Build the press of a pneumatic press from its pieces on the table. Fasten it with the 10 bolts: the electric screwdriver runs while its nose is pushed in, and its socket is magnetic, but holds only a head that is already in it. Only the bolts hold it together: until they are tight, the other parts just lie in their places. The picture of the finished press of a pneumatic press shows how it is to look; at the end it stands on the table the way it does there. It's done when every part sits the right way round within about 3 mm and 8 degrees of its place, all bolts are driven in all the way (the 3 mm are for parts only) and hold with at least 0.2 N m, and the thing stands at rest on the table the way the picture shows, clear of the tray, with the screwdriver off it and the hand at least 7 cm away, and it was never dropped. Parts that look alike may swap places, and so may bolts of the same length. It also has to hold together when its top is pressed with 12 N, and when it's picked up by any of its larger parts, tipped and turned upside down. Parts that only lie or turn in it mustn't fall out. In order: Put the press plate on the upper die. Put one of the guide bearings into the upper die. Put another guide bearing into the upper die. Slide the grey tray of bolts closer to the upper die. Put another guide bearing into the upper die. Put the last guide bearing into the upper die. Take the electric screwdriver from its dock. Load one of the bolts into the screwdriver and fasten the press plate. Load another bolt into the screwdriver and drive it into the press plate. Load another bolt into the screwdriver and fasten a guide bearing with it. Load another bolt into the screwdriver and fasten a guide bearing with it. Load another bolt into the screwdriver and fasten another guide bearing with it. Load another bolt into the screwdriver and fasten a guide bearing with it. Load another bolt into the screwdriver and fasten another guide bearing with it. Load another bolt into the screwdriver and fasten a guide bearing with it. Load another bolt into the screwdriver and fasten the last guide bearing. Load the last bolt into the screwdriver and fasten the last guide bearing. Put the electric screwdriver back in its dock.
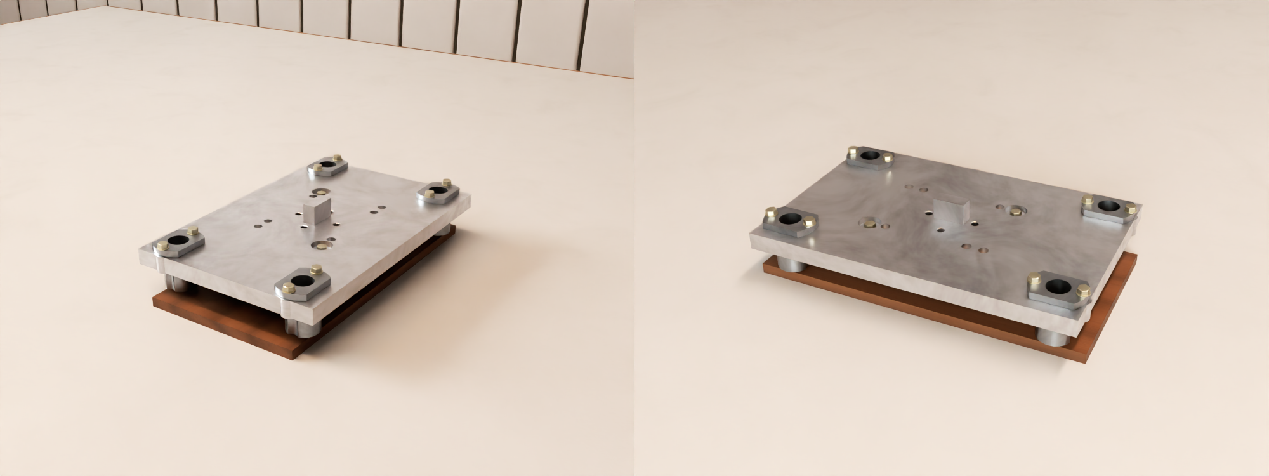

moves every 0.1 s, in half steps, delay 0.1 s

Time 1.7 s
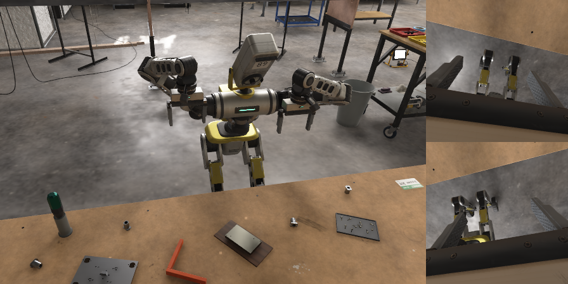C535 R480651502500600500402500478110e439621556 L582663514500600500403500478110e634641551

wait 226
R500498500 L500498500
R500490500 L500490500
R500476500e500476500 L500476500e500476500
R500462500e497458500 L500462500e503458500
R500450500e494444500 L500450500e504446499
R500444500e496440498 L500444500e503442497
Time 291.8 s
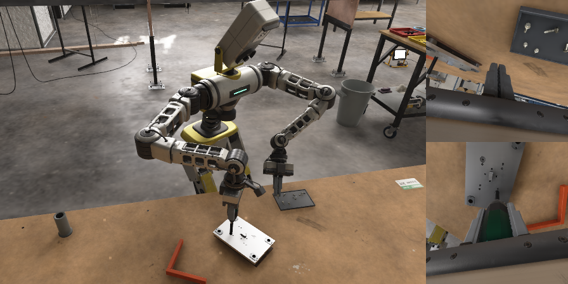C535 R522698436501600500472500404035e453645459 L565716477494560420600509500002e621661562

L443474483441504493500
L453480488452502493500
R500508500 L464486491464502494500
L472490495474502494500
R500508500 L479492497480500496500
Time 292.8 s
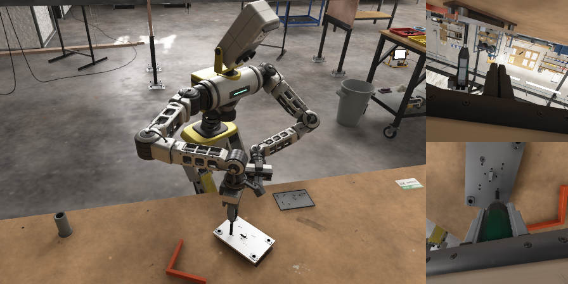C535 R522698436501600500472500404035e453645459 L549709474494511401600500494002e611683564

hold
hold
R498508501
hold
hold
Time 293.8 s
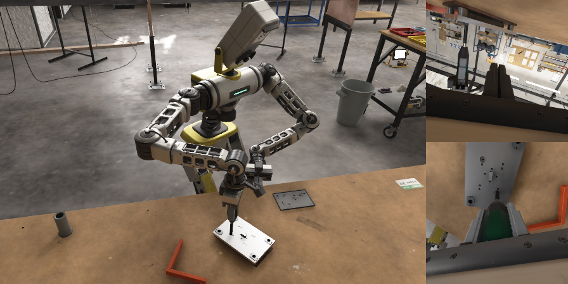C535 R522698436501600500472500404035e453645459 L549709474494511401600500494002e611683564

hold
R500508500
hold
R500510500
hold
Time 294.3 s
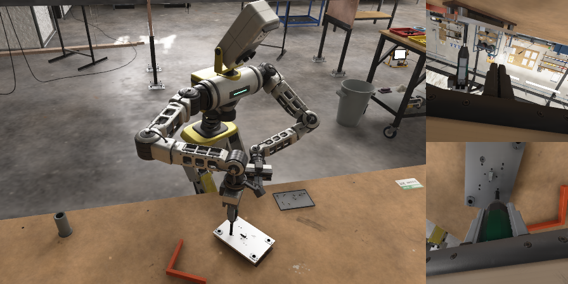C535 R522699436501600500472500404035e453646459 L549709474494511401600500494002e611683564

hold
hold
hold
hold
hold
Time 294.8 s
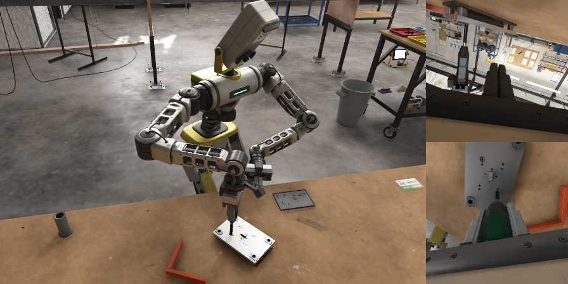C535 R522699436501600500472500404035e453646459 L549709474494511401600500494002e611683564

hold
R500508500
hold
R498510501
hold
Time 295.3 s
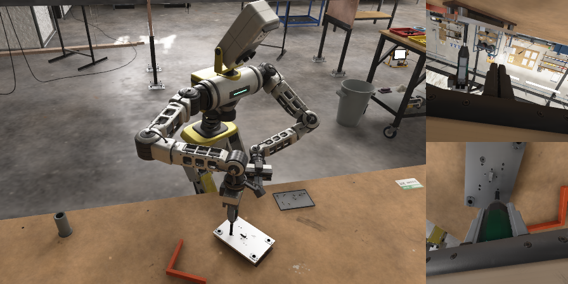C535 R522699436501600500472500404035e453646459 L549709474494511401600500494002e611683564

hold
hold
hold
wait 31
R500508500
R500498500
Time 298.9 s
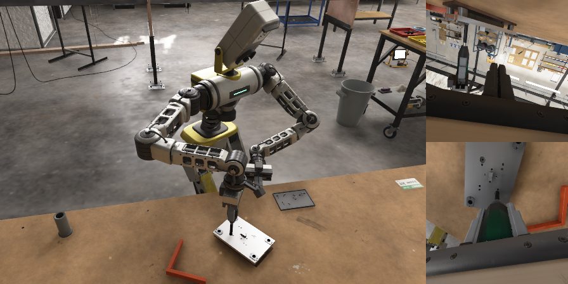C535 R522699436501600500472500404035e453646459 L549709474494511401600500494002e611683564

R498486501
R500474503
R502458506
R518454527
R536460548 L500500500
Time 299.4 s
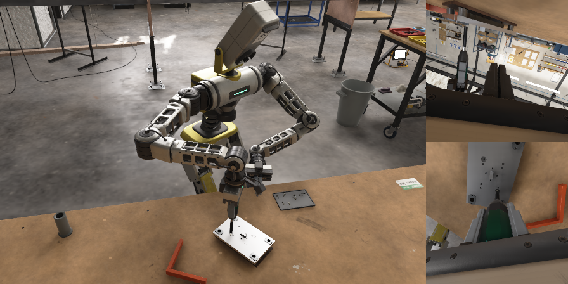C535 R522693437501600500471500404035e454644459 L549709474494511401600500494002e611683564

R547462565
R550460571
R550458573
R550458573e552478490
R551458572
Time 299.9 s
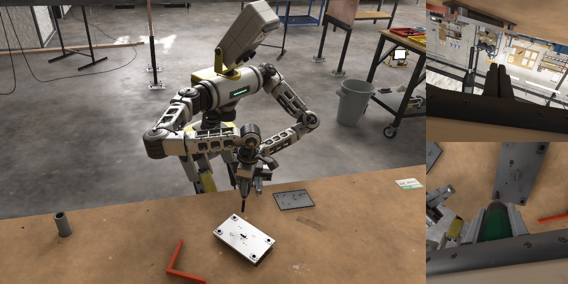C535 R535682455501600500472500404035e465641456 L549709474494511401600500494002e611683564

R551460572
R547466568
R539472558
R528486542
R518500524
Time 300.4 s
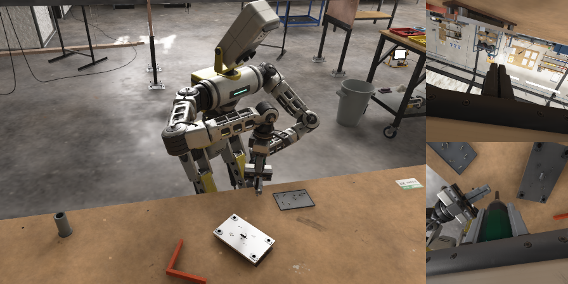C535 R547674472501600500472500404035e480636455 L549709474494511401600500494002e611682564

R510512512
R505516506
R501514502
R500512500e497498500
hold
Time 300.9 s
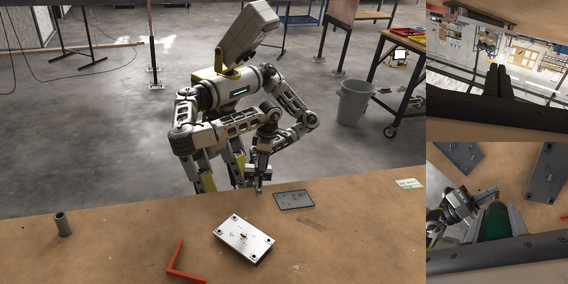C535 R549677474501600500472500404035e481638455 L549709474494511401600500494002e611682564

hold
L498500501
hold
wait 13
R500500500
hold
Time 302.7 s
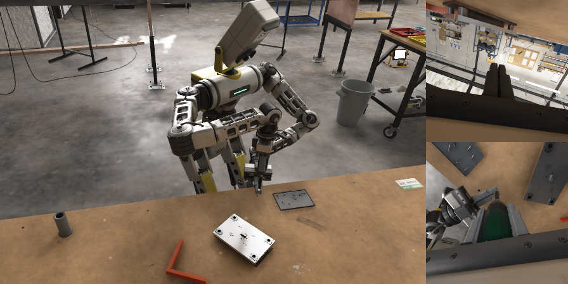C535 R549678474501600500472500404035e481637455 L549709474494511401600500494002e611682564

R497502500
R497504500
R500506500
R500506500
R500504500
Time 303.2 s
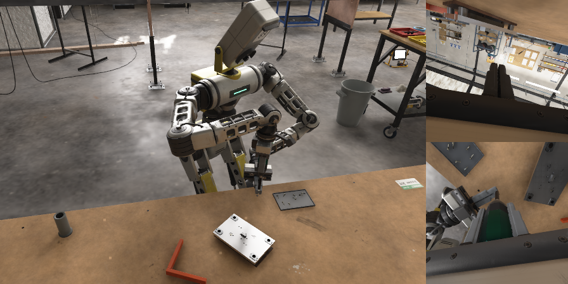C535 R549680474501600500472500404035e480638455 L549709474494511401600500494002e611682564

R500506500
R500510500
R500512500
R499512498
hold
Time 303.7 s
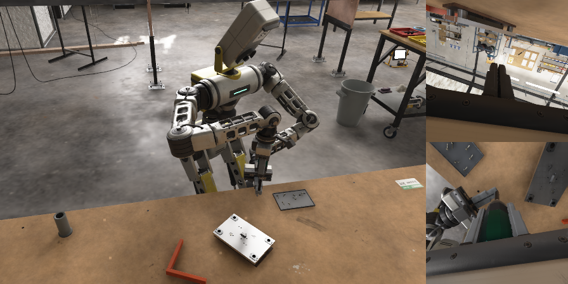C535 R549681474501600500472500404035e480639455 L549710474495512401600500495002e611682564

hold
hold
R498504501
R500500503
R500496503
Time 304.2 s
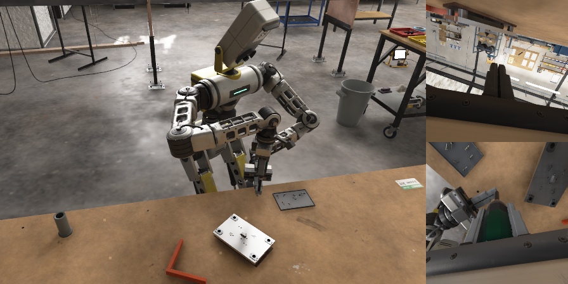C535 R549681474501600500472500404035e480639455 L549709474494512401600500494001e611682564

R500496503
hold
R500500500
hold
hold
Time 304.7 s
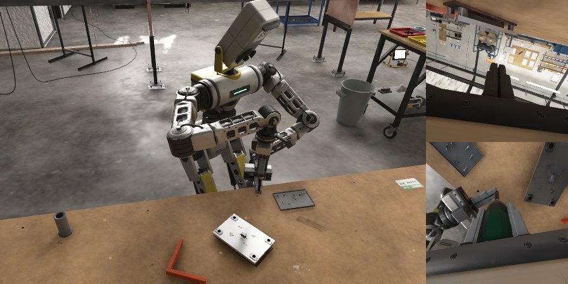C535 R549681474501600500472500404035e480639455 L549709474494511401600500494002e611682564

hold
hold
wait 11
L500500500500500500514
L500500500500500500512
L500500500
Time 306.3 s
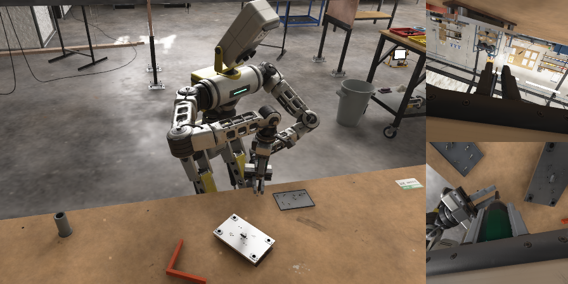C535 R549681474501600500472500404035e480639455 L549709474494511401600500494016e611682564

R499488493
R499476483
R499470480
R500474482
R501480486
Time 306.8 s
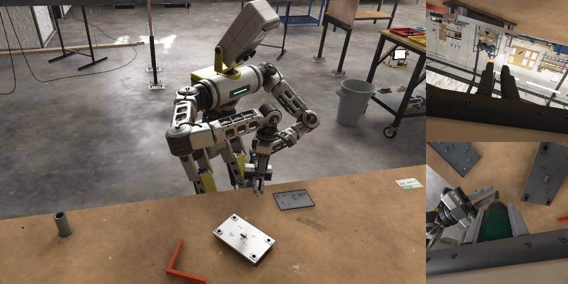C535 R549676471501600500472500404035e479637455 L549709474494511401600500494014e611682564

R500484487
hold
hold
hold
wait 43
R498502489 L504502502504498507500
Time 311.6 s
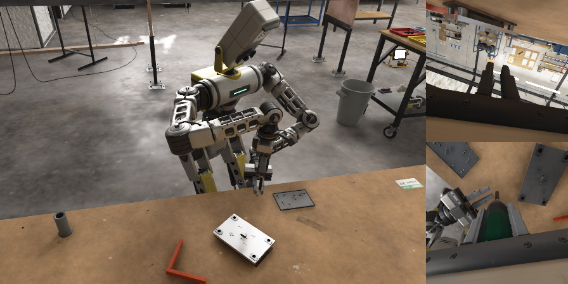C535 R548674469501600500472500404035e479636455 L549709474494511401600500494014e611682564

R495510473 L508504503511496519500
R490518451 L515506505520492533500
R486526431 L521508509529488546500
R484532416 L523510512534486555500
R484534411 L524510513537482558503
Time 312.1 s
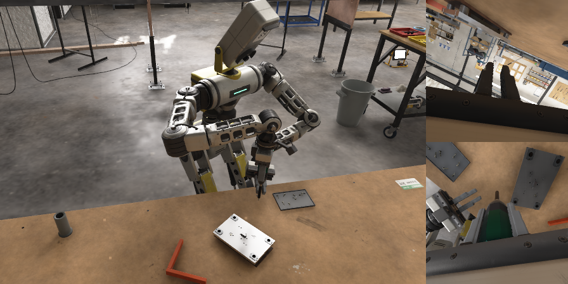C535 R546679457501600500472501404035e475640455 L552710475496527404596528504014e614682568

R486532412 L526510515538478557500
R485528418e493504501 L524510513537474555495
R488524434 L524512513537470553500e510486502
R494522456e500504500 L526512515539466551500
R498522473 L527512516539462548500
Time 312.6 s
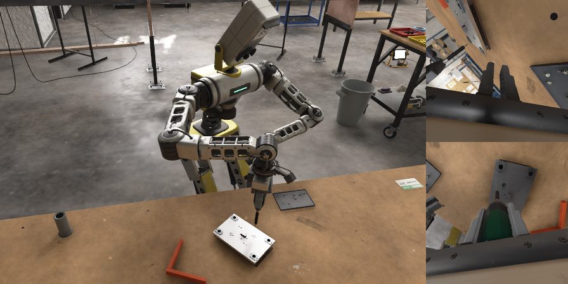C535 R542688436501600500472500404035e473643455 L559714479495556418565564540012e617678570

R500514484 L529506515537460547500
R498518494 L526512518538458544500
R499514498 L527508516537454540503
R500508500 L526508518537452537500
L526508518537448534497
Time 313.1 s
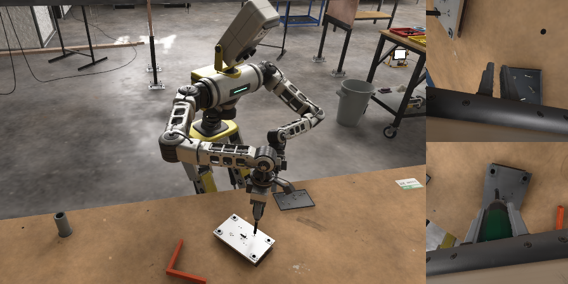C535 R542693433501600500472500404035e473644455 L567716483496580440514560579015e617678569

L526508518537446531500
L526506518538446526500
L526506518538444523500
L526504518537442518500
L526504518534442515500
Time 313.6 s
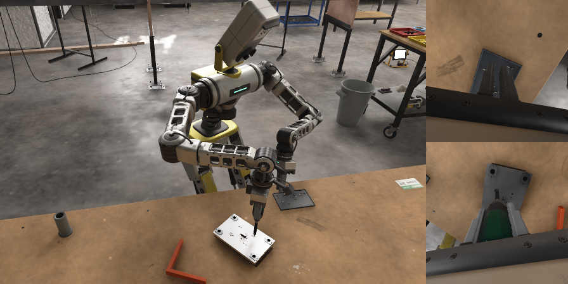C535 R542693433501600500472500404035e473644455 L573717488496595469457527587010e613679564

L526502518533444511500
L520504514528454508500
L513506510521466506500
L509510508514478504500
L505514503507488502500
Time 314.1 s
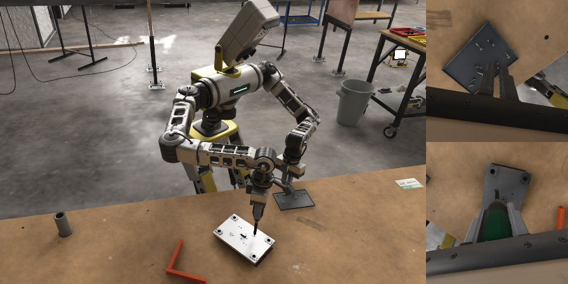C535 R542693433501600500472500404035e473644455 L579719492496600493424501564010e610678560

L501516502503496500500
L500516500502498499500
L500510500
hold
hold
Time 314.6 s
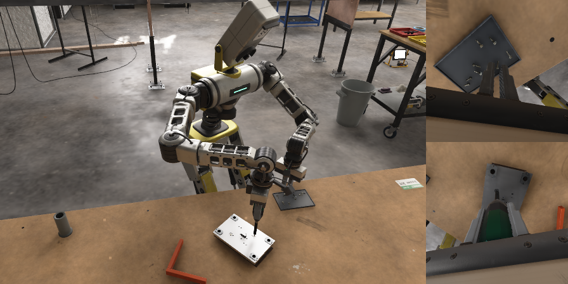C535 R542693433501600500472500404035e473644455 L579722492496600495421500561010e609679560

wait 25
R500500503 L502494499
R500502503 L502486499
R500504503
R498506501 L499498498
R498506501 L499506498
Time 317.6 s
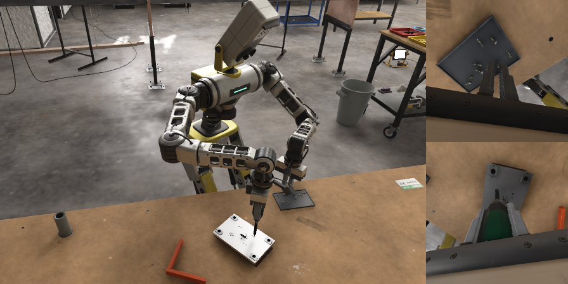C535 R542694433501600500472500404035e473644455 L579720492496600495421500561010e609679560

R500504500 L500510500
L501508502
R502500499 L501504502
L500502500
R501498502
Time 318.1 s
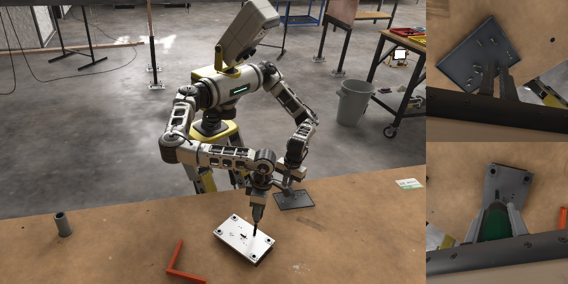C535 R542695433501600500472500404035e473645455 L579722492496600495421500561010e609679560

hold
R500498503
hold
R497498503
R497498500
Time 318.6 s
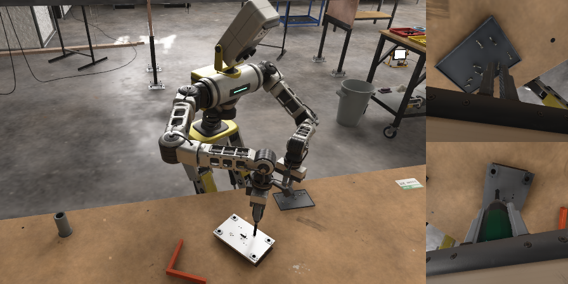C535 R542695434501600500472500404035e473645455 L579722491496600495421500561010e609679560

R499498498
R502500499
R500502500
R500502500
hold
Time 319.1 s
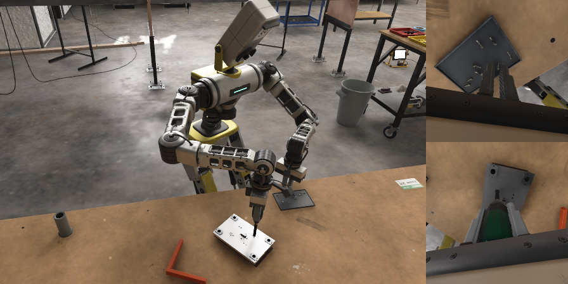C535 R542696433501600500472500404035e473645455 L579722491496600495421500561010e609679560

hold
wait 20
L500504500500496500500
R498502501 L497516500500488500500
R498506501 L493528501500484500500
R500506500 L493530501500488500500
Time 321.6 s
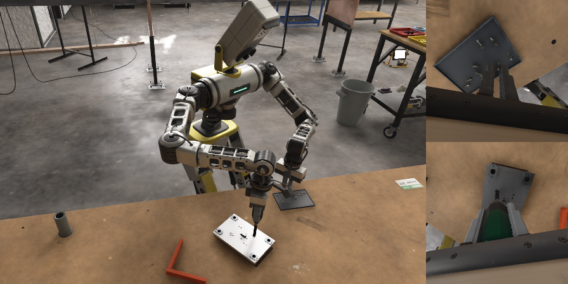C535 R542697433501600500472500404035e473645455 L579724491496600495418500557010e608681560

R501506502 L496526498500492500500
R500508503 L499520498
R500512503 L500514500
hold
R500508500
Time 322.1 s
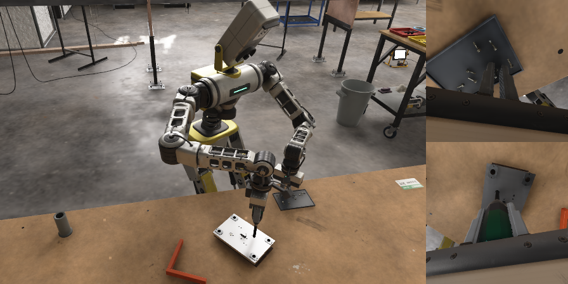C535 R542698434501600499472499404035e473646455 L578730491496600495415500553010e606683561

L500500500500500500497
hold
hold
hold
hold
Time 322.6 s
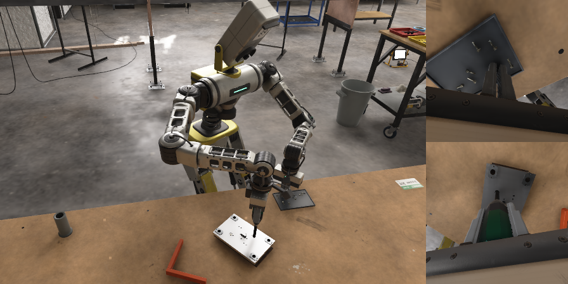C535 R542698433501600499472500404035e473646455 L578730491496600495415500553004e606683561

hold
R498508501
L501500502
L503500503
R500508500 L504500505
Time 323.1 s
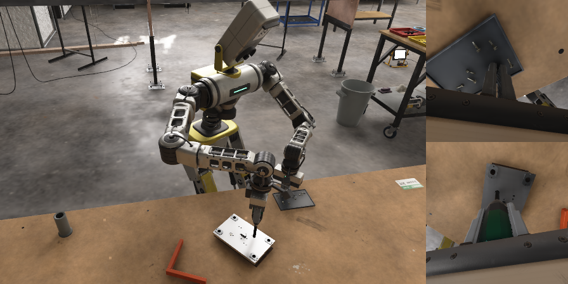C535 R542698433501600499472500404035e473646455 L578730492496600495415500553004e607683561

L505500506
L504504505
L501506502
R498508501
L500504500500500500495
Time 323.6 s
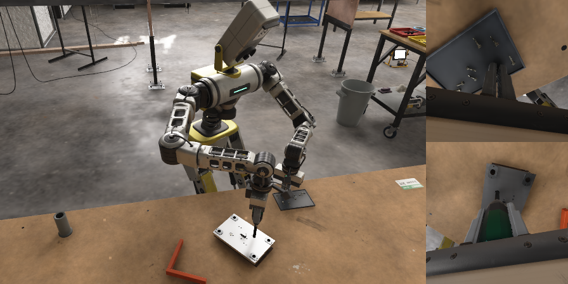C535 R542698433501600500472500404035e473646455 L579730493496600495415500553004e607683562

hold
R500508500
hold
hold
hold
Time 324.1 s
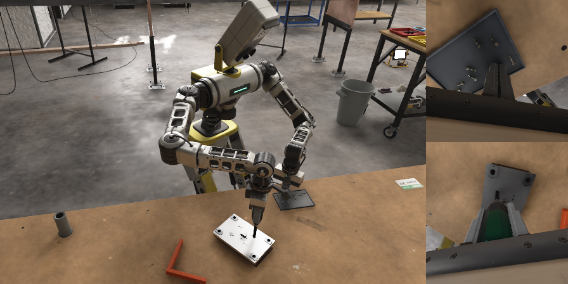C535 R542698433501600500472500404035e473646455 L579730493497600494415500553002e607683562

R500508500
hold
hold
hold
R500508500
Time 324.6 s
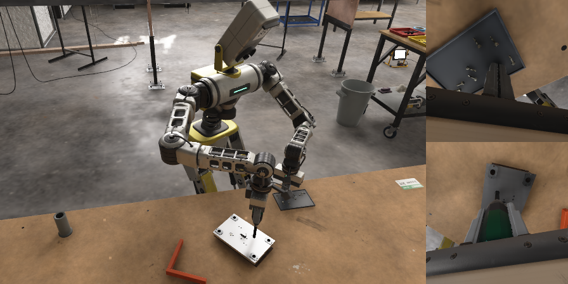C535 R542698433501600500472500404035e473646455 L579730493497600494415500553002e607683562

hold
hold
R500508500
hold
hold
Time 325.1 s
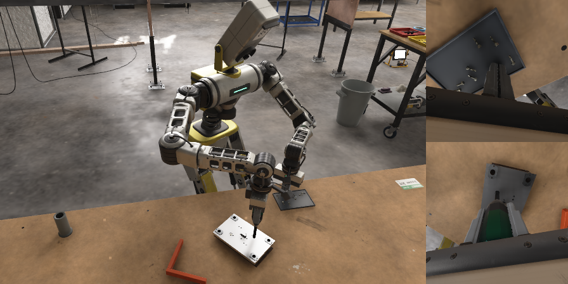C535 R542699433501600500472500404035e473646455 L579730493497600494415500553002e607683562

R500508500
hold
hold
R498508501
hold
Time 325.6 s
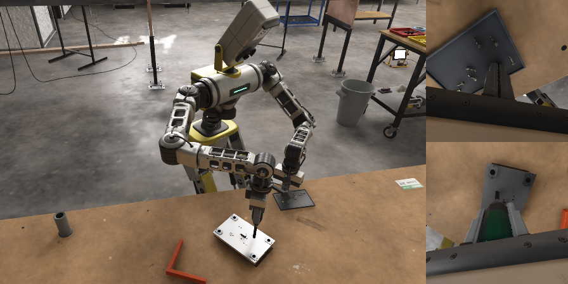C535 R542699433501600500472500404035e473646455 L579730493497600494415500553002e607683562

R498510501
hold
hold
hold
hold
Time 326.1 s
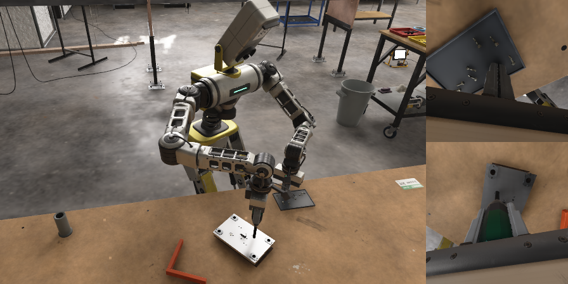C535 R542699433501600499472500404035e473646455 L579730493496600494415500553002e607683562

R500508500
hold
hold
hold
hold
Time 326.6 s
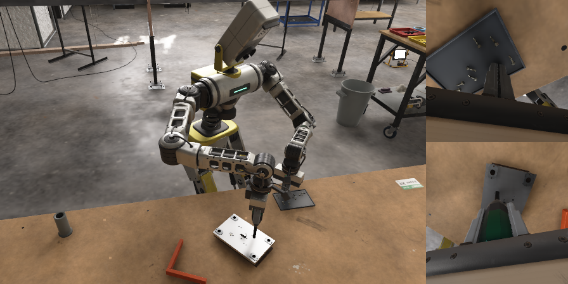C535 R542699433501600500472500404035e473646455 L579730493497600494415500553002e607683562

hold
hold
hold
hold
hold
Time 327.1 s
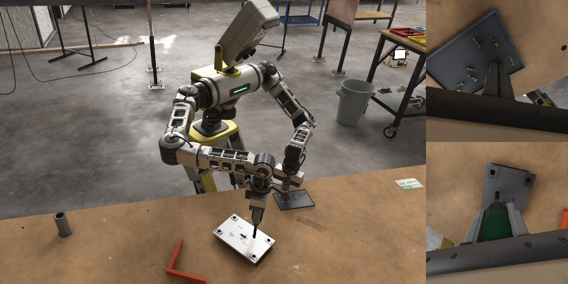C535 R542699433501600500472500404035e473646455 L579730493497600494415500553002e607683562

hold
hold
hold
hold
hold
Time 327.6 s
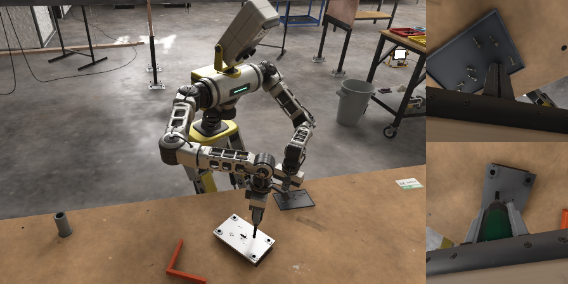C535 R542699433501600500472500404035e473646455 L579730493497600494415500553002e607683562

hold
hold
hold
hold
R498498501 L500492500500502500500
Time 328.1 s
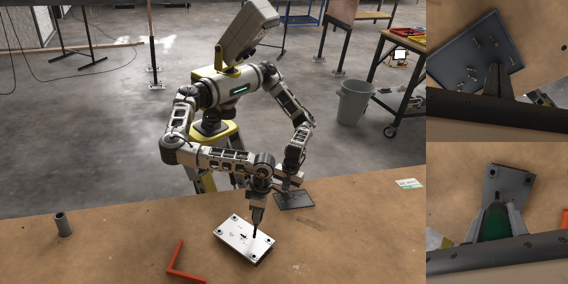C535 R542699433501600500472500404035e473646455 L579730493497600494415500553002e607683562

R498486501 L497478500498504501500
R498480501 L495470497494510500500
R498470501 L492472494489520496500
R501472502 L485480489478536493500
R503480500 L480488483470552489500
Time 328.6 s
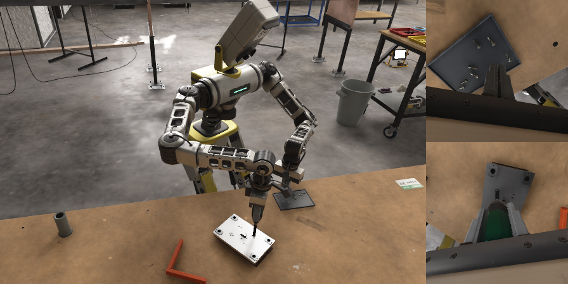C535 R542695434501600500472500404035e473645455 L578724492497599489422505562002e609682563

L477490483466560487500
R500494500 L474490482466560485500
L474490482466558482500
L474490482465558477500
L474488482464556473500
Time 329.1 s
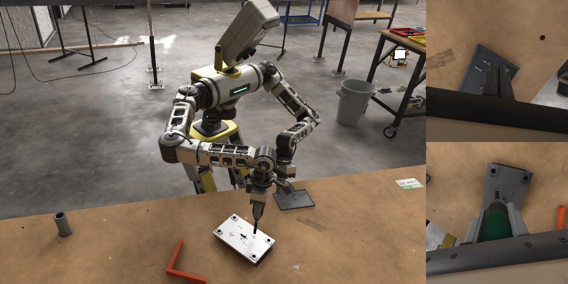C535 R542693433501600500472500404035e473644455 L571722487497591460467537587002e614681568

L474488482464554470500
L474486482464552467500
L474486482464550465500
L474488482463546460500
L476488484464544457500
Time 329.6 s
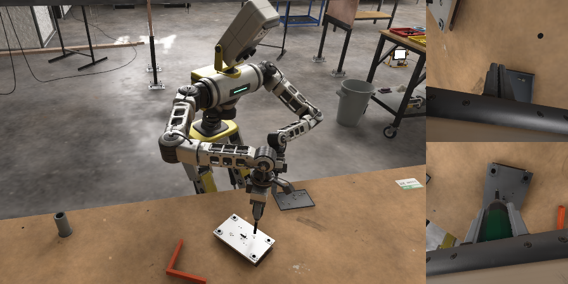C535 R542693433501600500472500404035e473644455 L564718482496574433524566571002e616680571

L476486487465542453500
L476484487464538452500
L474484485464534452500
L474484485464532449500
L476484487463528445500
